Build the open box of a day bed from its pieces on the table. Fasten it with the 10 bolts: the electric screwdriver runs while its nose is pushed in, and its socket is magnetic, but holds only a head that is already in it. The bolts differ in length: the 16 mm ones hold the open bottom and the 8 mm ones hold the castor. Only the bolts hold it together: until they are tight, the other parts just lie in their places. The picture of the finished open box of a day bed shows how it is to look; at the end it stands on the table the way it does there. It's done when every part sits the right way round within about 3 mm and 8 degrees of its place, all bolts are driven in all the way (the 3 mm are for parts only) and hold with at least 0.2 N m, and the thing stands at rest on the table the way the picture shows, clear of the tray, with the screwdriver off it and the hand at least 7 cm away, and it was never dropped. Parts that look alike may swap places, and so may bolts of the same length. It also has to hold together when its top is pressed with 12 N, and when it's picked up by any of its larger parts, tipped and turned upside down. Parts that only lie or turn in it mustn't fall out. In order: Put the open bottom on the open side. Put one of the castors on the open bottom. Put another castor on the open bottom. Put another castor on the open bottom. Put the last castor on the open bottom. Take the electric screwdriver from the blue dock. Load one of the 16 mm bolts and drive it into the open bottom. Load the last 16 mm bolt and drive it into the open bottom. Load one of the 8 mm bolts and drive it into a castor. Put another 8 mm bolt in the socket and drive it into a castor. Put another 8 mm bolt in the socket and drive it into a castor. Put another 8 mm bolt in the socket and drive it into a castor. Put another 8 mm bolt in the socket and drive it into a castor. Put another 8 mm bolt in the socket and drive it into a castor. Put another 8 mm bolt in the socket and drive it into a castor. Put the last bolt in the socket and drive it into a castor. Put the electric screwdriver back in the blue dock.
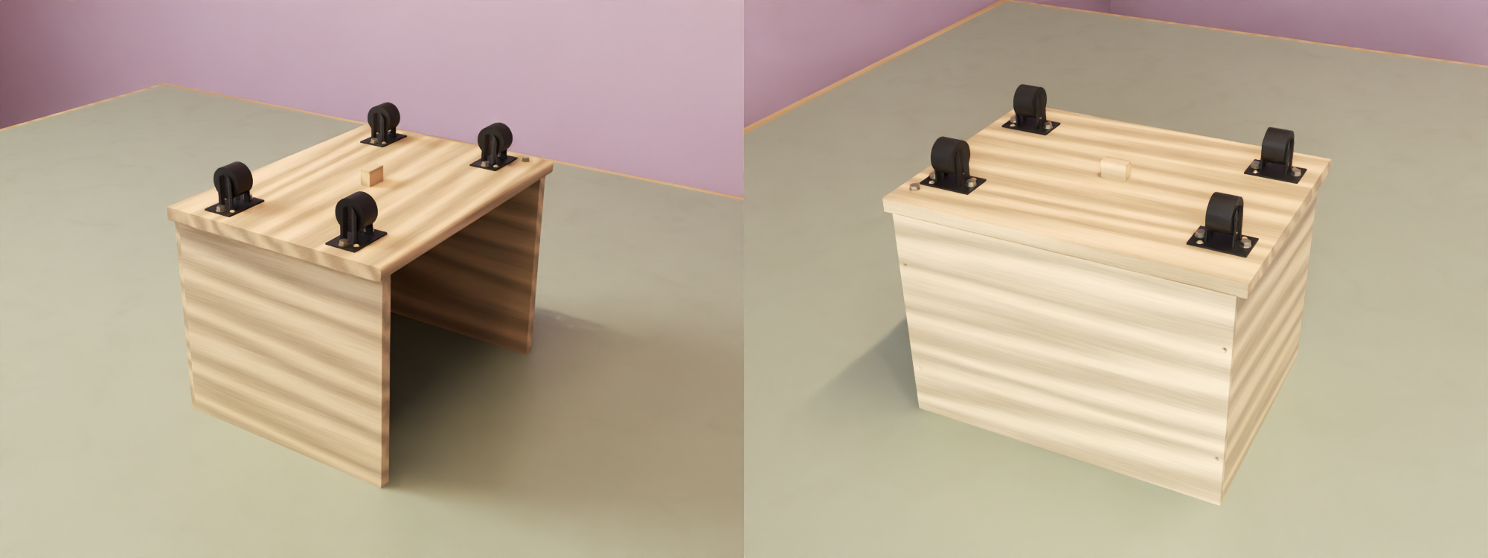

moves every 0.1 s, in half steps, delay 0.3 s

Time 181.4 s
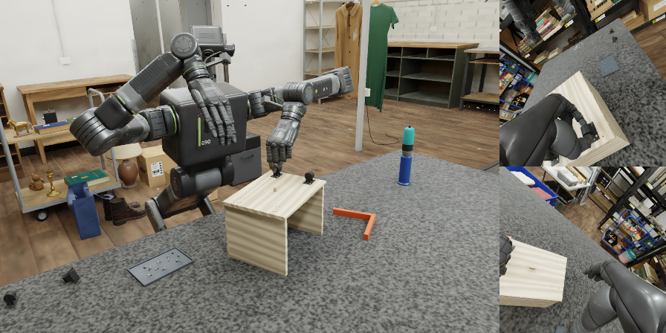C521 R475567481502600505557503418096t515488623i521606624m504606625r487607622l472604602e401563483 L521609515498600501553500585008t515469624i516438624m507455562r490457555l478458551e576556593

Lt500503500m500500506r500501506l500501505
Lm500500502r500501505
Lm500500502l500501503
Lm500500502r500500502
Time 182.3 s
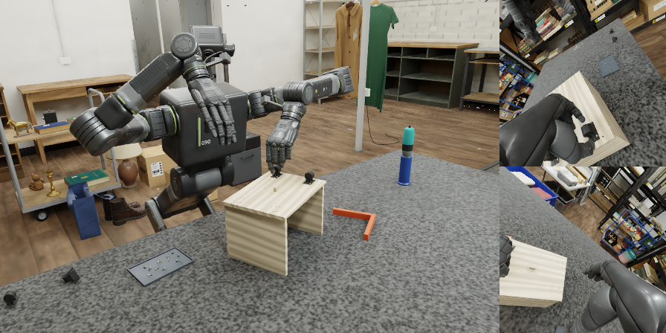C521 R475567481502600505557503418096t515488623i521606624m504606625r487607622l472604602e401563483 L521608515498600501553500585022t515479624i515428626m507456573r490460566l478461559e576556593

L500456502
L498464502
L498480502
hold
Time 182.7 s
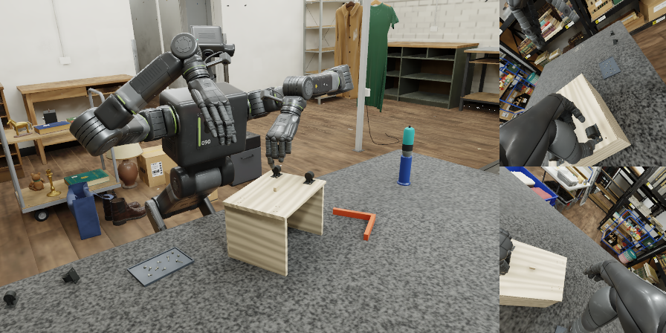C521 R475567481502600505557503418096t515488623i521606624m504606625r487607622l472604602e401563483 L521603515498600501553500585022t515479624i515428626m507456574r490460566l478461559e575554594

hold
L500498502
hold
hold
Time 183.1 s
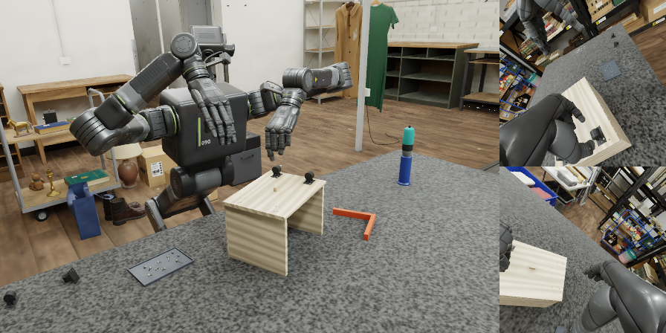C521 R475567481502600505557503418096t515488623i521606624m504606625r487607622l472604602e401563483 L521599515498600501553500585022t515479624i515428626m507456574r490460566l478461559e575553593

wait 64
L501492504
L503480505
L515468513500498500500
L534462523e509488531
L557468536500496498500
L577478548
L587490558500496500500
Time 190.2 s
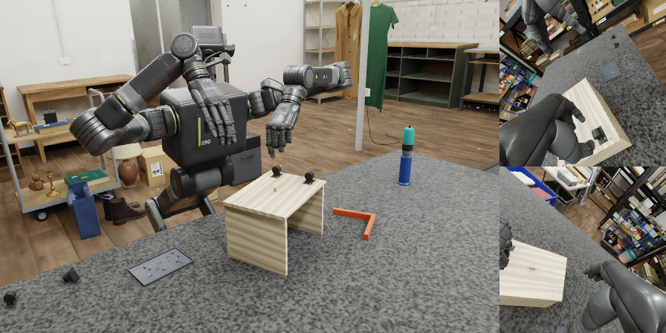C521 R475567481502600505557503418096t515488623i521606624m504606625r487607622l472604602e401563483 L522596516498600501553500585022t515479624i515428626m507456574r490459566l478461559e575552594

L593492559500496500500
L597492558500496500500e522522581
L597490558500496500500
L593488557500496500500
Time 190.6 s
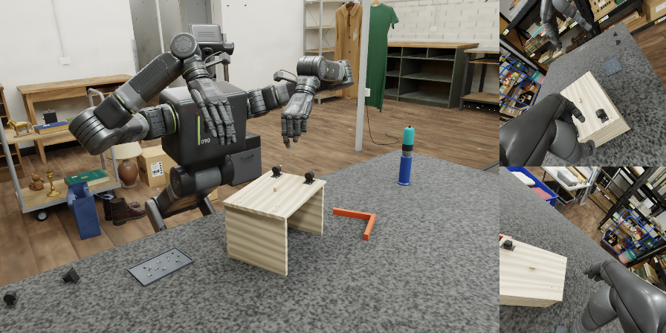C521 R475567481502600505557503418096t515488623i521606624m504606625r487607622l472604602e400562483 L535592524498600501551500586022t515479624i515428626m507456574r490459566l478461559e579553606

L589488558500496498500
L589490558500496498500
L589490558500496498500e502518561
L591490557500496500500
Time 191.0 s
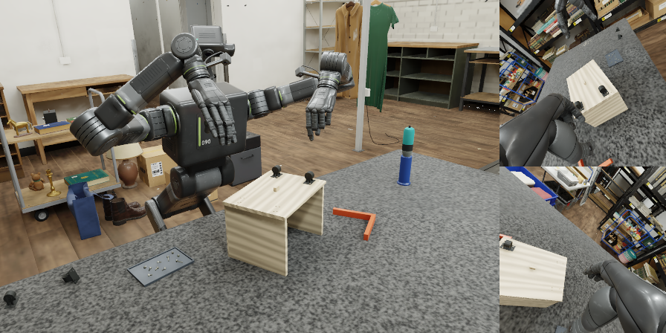C521 R476567481502600505557503418096t515488623i521606624m504606625r487607622l472604602e401563483 L553590535498600500549501587022t515479624i515428626m507456574r490460566l478461559e583558621

L591492557500496500500
L591490557500496500500e496514546
Re497496503 L587492560500496498500
L587492558500496498500e496510536
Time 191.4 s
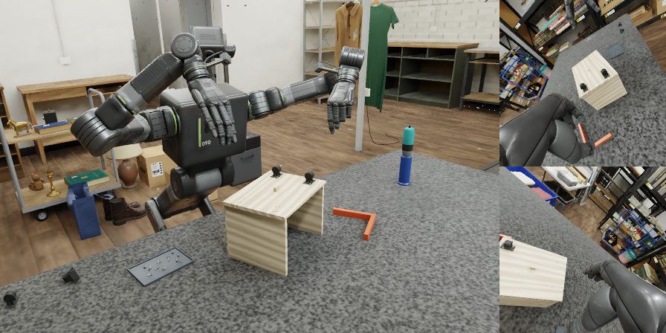C521 R476567481502600505557503418096t515488623i521606624m504606625r487607622l472604602e401564483 L571589546499600499546501589022t515479624i515428626m507456574r490459566l478461559e584562633

Re495492503 L582490555500496498500
L568502546502496500500
L550492532
L527496520
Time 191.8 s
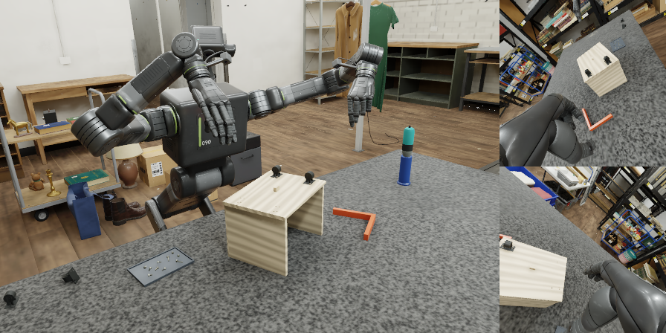C521 R476566481502600504557502418096t515488623i521606624m504606625r487607622l472604602e401562483 L588586557499600498544503590022t515479624i515428626m507456574r490460566l478461559e583563643

hold
hold
hold
hold
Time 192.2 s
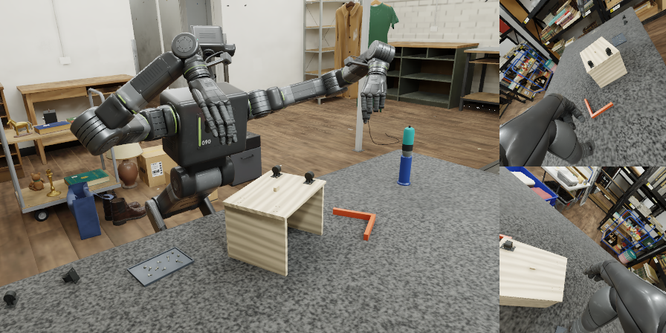C521 R476567481502600504557503418096t515488623i521606624m504606625r487607622l472604602e401563483 L599587564499600498543502590022t515479624i515428626m507456574r490460566l478461559e583566645

hold
B498497500
B493487501
B486473501
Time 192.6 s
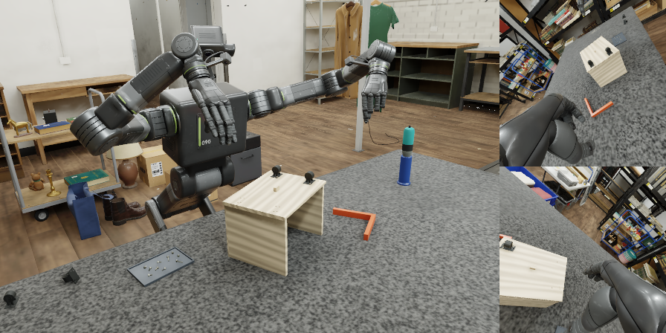C521 R476567481502600505557503418096t515488623i521606624m504606625r487607622l472604602e401563483 L599587564499600498543502590022t515479624i515428626m507456574r490460566l478461559e583566645

B480460502
B477454501
B477455502
B482465501
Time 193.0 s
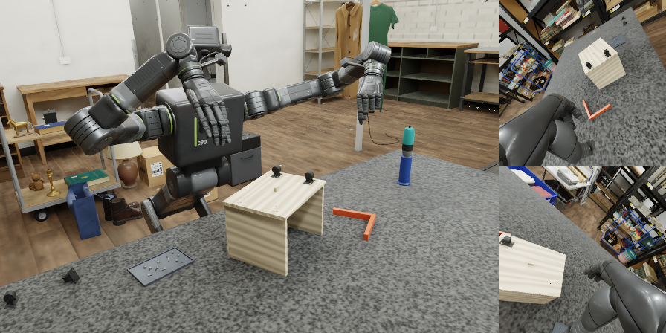C521 R469567481501600504558503418096t515488623i521606624m504606625r487607622l472604602e395563482 L593588564498600498542502591022t515479624i515428626m507456574r490460566l478461559e577566645

B490480501
hold
hold
hold
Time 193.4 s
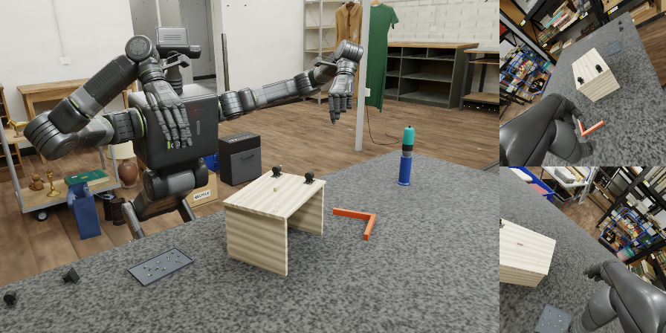C521 R448567477503600505558502418096t515488623i521606624m504606625r487607622l472604602e376563479 L571586561500600498542502591022t515479624i515428626m507456574r490460566l478461559e557566643

hold
hold
hold
hold
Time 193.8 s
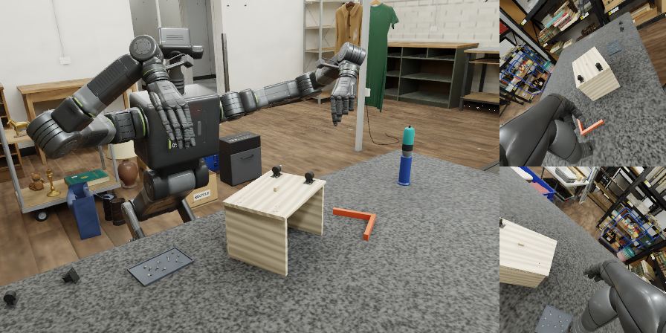C521 R451567478501600504558503418096t515488623i521606624m504606625r487607622l472604602e375563479 L574588561498600498542502591022t515479624i515428626m507456574r490460566l478461559e556566642

hold
hold
hold
hold
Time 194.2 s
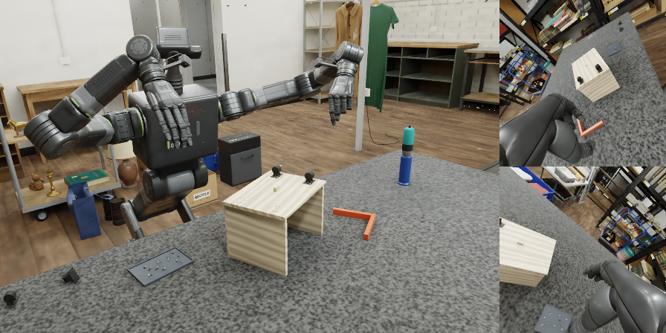C521 R450567478502600505558503418096t515488623i521606624m504606625r487607622l472604602e375563479 L573587561499600498542502591022t515479624i515428626m507456574r490460566l478461559e556566642

hold
Ri499500500m500495500r500499500
Ri497500500m500471496r500482501l500495503
Ri495500500m501447477r501452490l503467506
Ri495500500m502448460r502438461l507440489
Rm502469456r502457449l507443460
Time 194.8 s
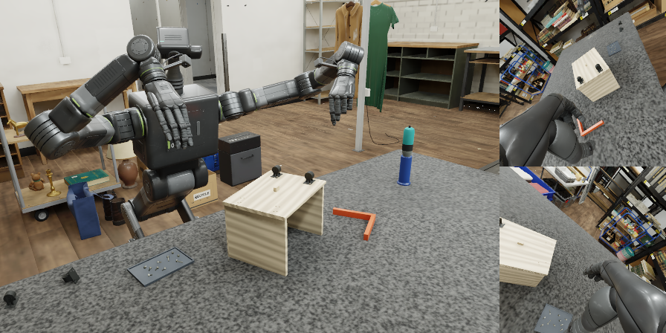C521 R450567478502600505558503418096t515488623i521606624m504605625r487606622l472604602e375563479 L573587561499600498542502591022t515479624i515428626m507456574r490460566l478461559e556566642

Rm501490472r501483462l502471455
Rm500499489r501498481l500496471
Rm500499496l500501489
Rr500500495l501500496
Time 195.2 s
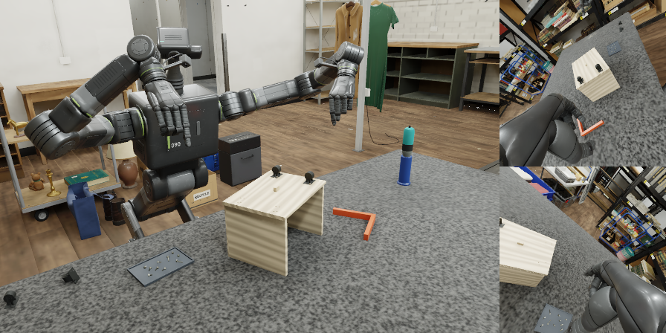C521 R450567478502600505558503418073t515488623i515605624m506546587r489542586l478544591e375563479 L573587561499600498542502591022t515479624i515428626m507456574r490460566l478461559e556566642

Rr500500498
hold
hold
hold
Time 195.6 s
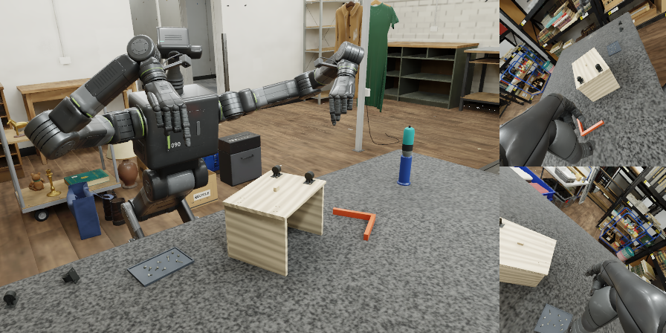C521 R450567478502600504558503418072t515488623i515605624m506543574r490540567l478539561e375563479 L573587561499600498542502591022t515479624i515428626m507456574r490460566l478461559e556566642

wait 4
Ri500496501
Rt500505501i500495501
R496500499500502500500i500496501e492494502
R494502499500504500500t500508501i500493501
R491502498500506500500t500507501i500493501e485488505
R491500498500506498500t500511500i500489500
R489502498500508498500t500505501i500496501l500500499e483486506
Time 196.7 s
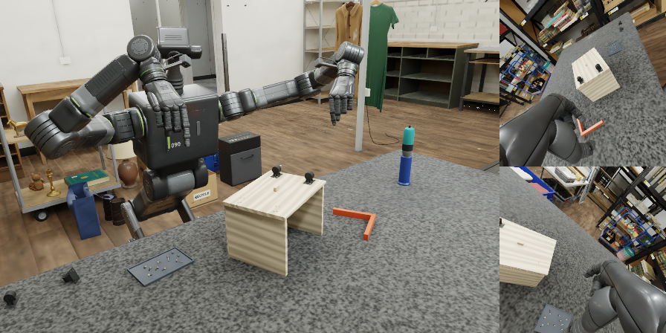C521 R450567478502600504558503418065t515492624i515601625m506543574r490540566l479539560e375562479 L573587561499600498542502591022t515479624i515428626m507456574r490460566l478461559e556566642

R487508497500508500500t500516501i500484501m500500498r500501498l500500498
R488504494500510500500t501533497i502468497m500500497r500500497l501500497e487488505
R486504493500512500500t502533496i503468495m500500497r500500497e483484508
R480508494500516500500t504543484i505460483m500500497r500500497l501501497e476480512 Le500498500
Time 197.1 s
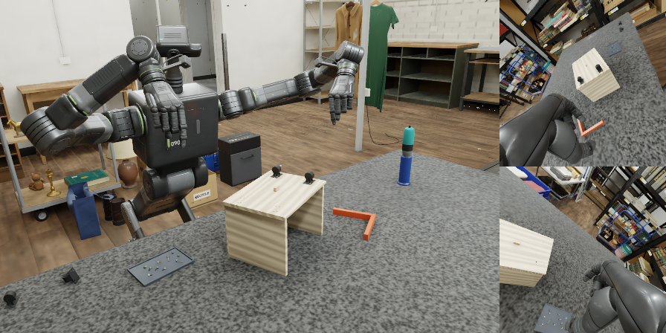C521 R448568477502600504554502416050t515502625i515590626m506543574r490540566l479539560e372560480 L573587561499600498542502591022t515479624i515428626m507456574r490460566l478461559e556565643

R472516492500524500500t499489501i498513502m500500502r500500502l500500502e472482512
R464520486500532500500m500500502r500500502l500500502e470484513
R459520483500538500500e469482515
R458520485500540500500m500500502r500500501l500500501e471480515
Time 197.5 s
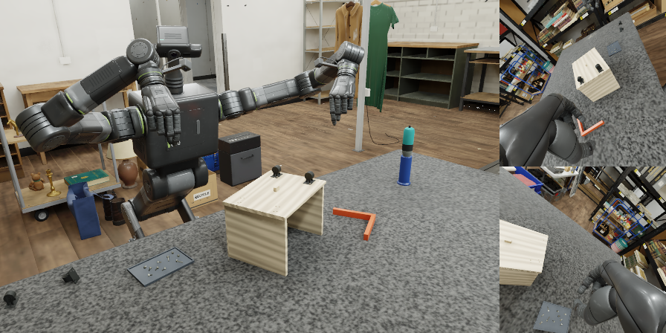C521 R446569476502600504547503412000t517540620i518552620m506543570r490540563l479539557e368558481 L573587561499600498542502591022t515479624i515428626m507456574r490460566l478461559e556565643

R456526485500542500500r500500501l500500501e474484514
R457522483500542500500e478484513
R457524481500542500500m500501501e480486513
R457524481500540500500e482486512
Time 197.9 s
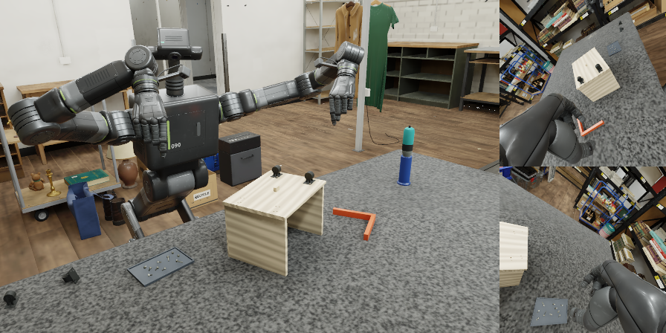C521 R439574474503600504526503403025t515519624i515575626m506543573r490540565l479539559e362555484 L573587561499600499542502591022t515479624i515428626m507456574r490460566l478461559e556566642

R457524481498542500500e482486512
R457524481498540500500e486486511
R459526481500542500500e488488511
R459522483500540500500e490486510
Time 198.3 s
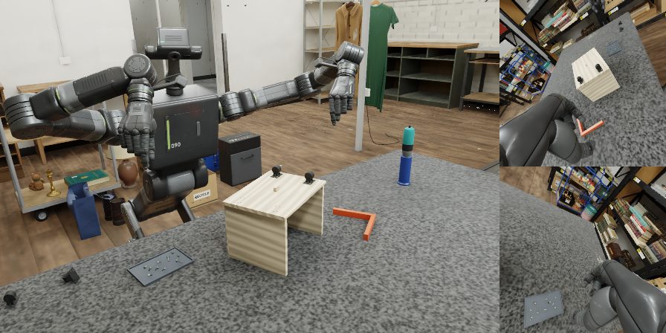C521 R432579471504600503498503400027t515518624i515576626m506544574r490540566l479539559e358552487 L573587561499600498542502591022t515479624i515428626m507456574r490460566l478461559e556566642

R457524483500542502500e492486510
R459522483500540502500e492484510
R457524483500542500500e494486510
R458524485500542500500
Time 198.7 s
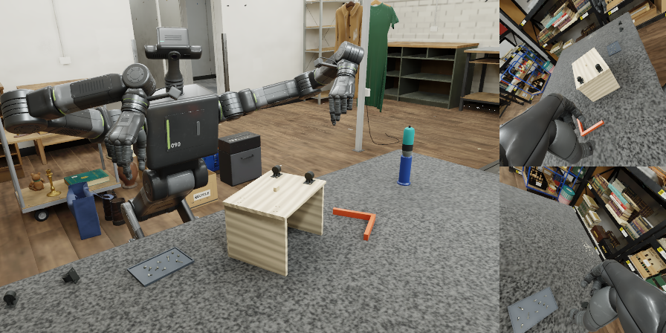C521 R424584467505600501471503404027t515518624i515576626m506544575r490540566l479539559e355549489 L573587561499600498542502591022t515479624i515428626m507456574r490460566l478461559e556566642

R458526485500542500500
R458526485500540500500e496508499
R458526485500540500500
R457524483500540500500e495496505
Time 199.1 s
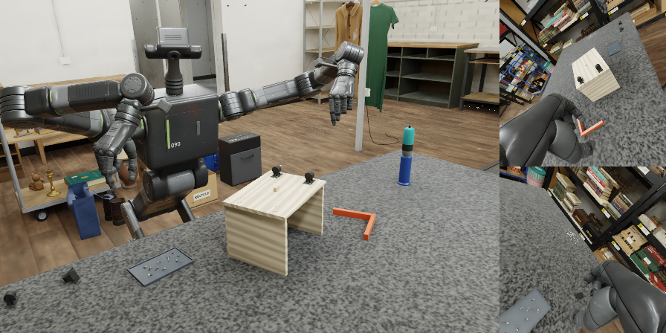C521 R417588464505600500446503416027t515518624i515576626m506544575r490540566l479539559e353547490 L573587561499600498542502591022t515479624i515428626m507456574r490460566l478461559e556566642

R457526483500542500500e495494505
R457524481500542500500e497492505
R457524481500542502500
R457524481500540502500e497498503
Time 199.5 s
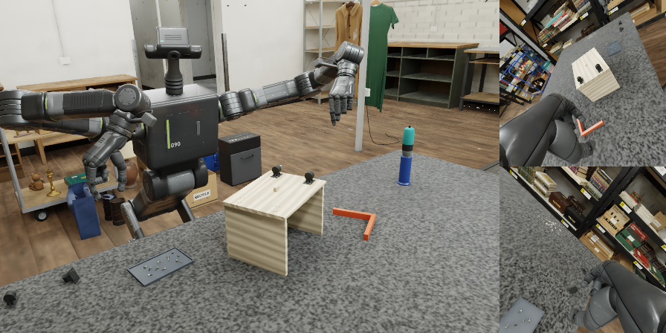C521 R410594462505600499425503434027t515518624i515576626m506544575r490540566l479539559e352549490 L573587561499600498542502591022t515479624i515428626m507456574r490460566l478461559e556566642

R457526483500540500500
R458524485498540500500e497500503
R458524485498542500500
R458524485500542500500e500502500
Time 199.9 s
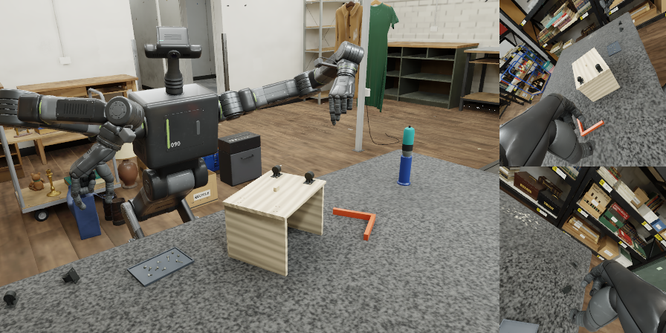C521 R402599458504600498410503457027t515518624i515576626m506544575r490540566l479539559e351548491 L573587561499600498542502591022t515479624i515428626m507456574r490460566l478461559e556566642

R459524483500542500500
R459522483500540500500
R459522483500540500500e497508497
R457524483500542500500
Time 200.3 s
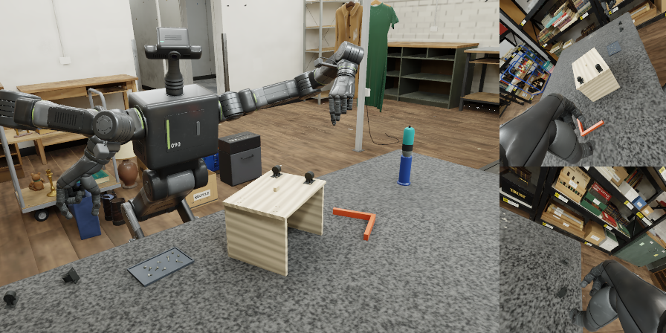C521 R395604454503600497402503483027t515518624i515576626m506544575r490540566l479539559e350549491 L573587561499600498542502591022t515479624i515428626m507456574r490460566l478461559e556566642

R457522483500542500500
R460524485500542500500
R460524485500540500500
R457524483498540500500
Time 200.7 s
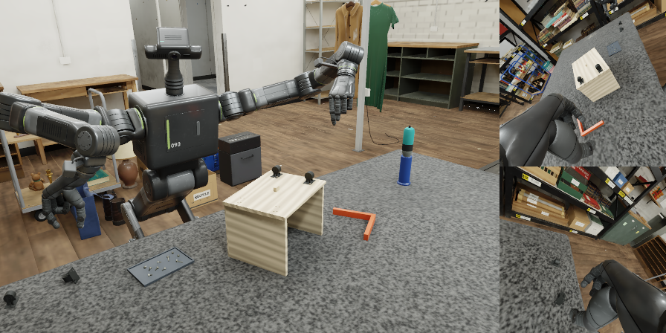C521 R388609450502600496401503510027t515518624i515576626m506544575r490540566l479539559e350551491 L573586561499600498542502591022t515479624i515428626m507456574r490460566l478461559e556566642

R455524483500540500500e499512496
R455524483500542500500
R459524483500542500500
R459522483498540500500
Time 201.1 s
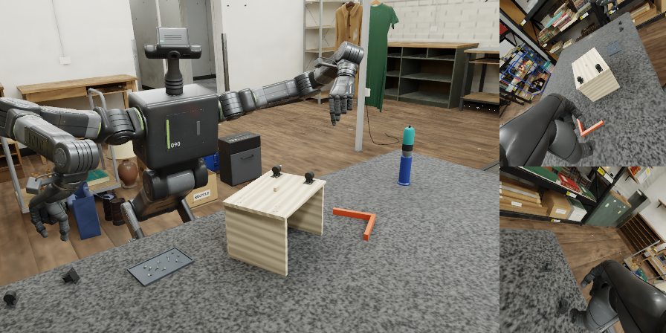C521 R381614447501600496407502537027t515518624i515576626m506544575r490540566l479539559e349554490 L573587561499600498542502591022t515479624i515428626m507456574r490460566l478461559e556566642

R459522483498540500500
R458522485500540500500
R458524485500542500500
R458526485500542500500
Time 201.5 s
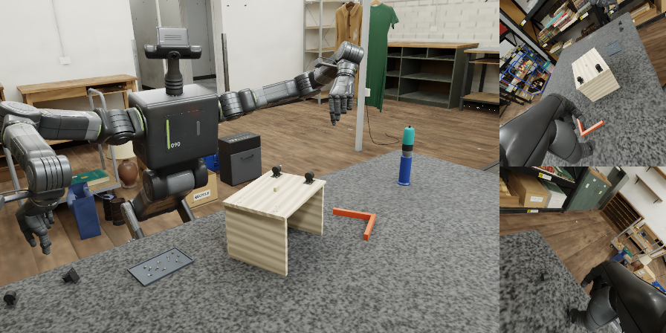C521 R373619443500600496420502561027t515518624i515576626m506544575r490540566l479539559e349557489 L573587561499600498542502591022t515479624i515428626m507456574r490460566l478461559e556566642

R458526485500542500500
R458524485500540500500e508532488
R459524483498540500500 Le500500500
R462526484498538500500e513536487
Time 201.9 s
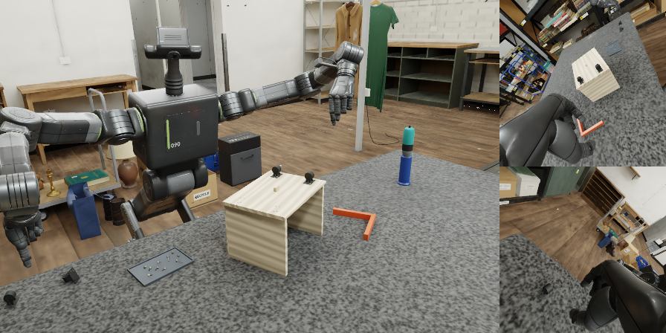C521 R365624439498600496440502580027t515518624i515576626m506544575r490540566l479539559e350561487 L573587561499600498542502591022t515479624i515428626m507456574r490460566l478461559e556566642

R470526486498530500500 Le498492502
R476534493500522500500
R487532495500512500500
R497520497
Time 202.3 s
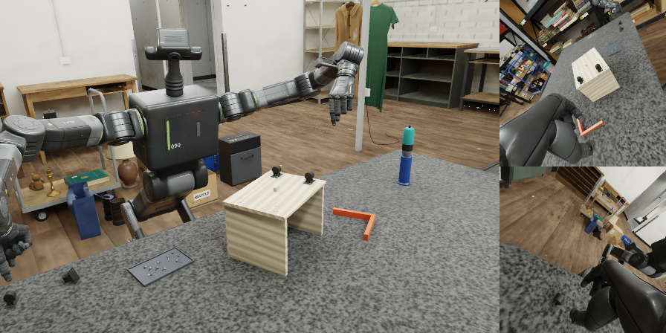C521 R358629434497600496464503593027t515518624i515576626m506544575r490540566l479539559e352566485 L573586561499600498542502591022t515479624i515428626m507456574r490460566l478461559e556566642

R500512500
R498504502
hold
hold
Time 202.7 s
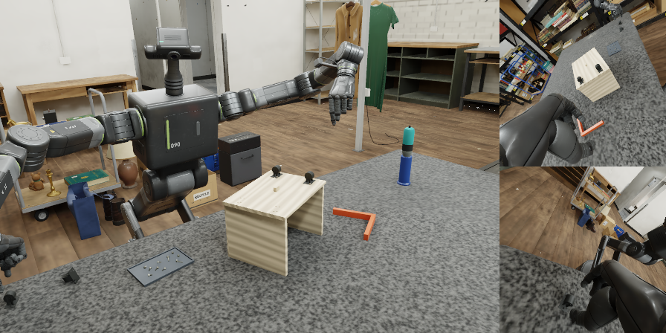C521 R354635433497600497474502596027t515518624i515576626m506544575r490540566l479539559e354572483 L573587561499600498542502591022t515479624i515428626m507456574r490460566l478461559e556566642

hold
hold
hold
hold
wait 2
